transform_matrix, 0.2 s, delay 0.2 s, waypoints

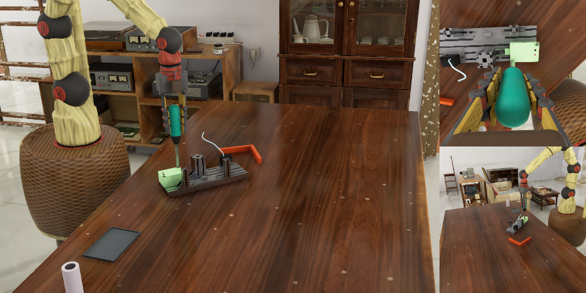R 452 -77 207, -1 0 -100, -74 -67 1, 36. Base. Camera 1085 -1554 809, -29 87 -39, 95 29 -4
matrix: 0.667 -0.745 -0.009 0.452 -0.745 -0.667 0.002 -0.077 -0.008 0.005 -1.000 0.207; gripper: 0.036
base: 0.000 0.000 0.000

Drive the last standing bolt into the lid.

matrix: 0.667 -0.745 -0.008 0.452 -0.745 -0.667 0.003 -0.077 -0.008 0.004 -1.000 0.206; gripper: 0.026
base: 0.000 -0.001 0.000
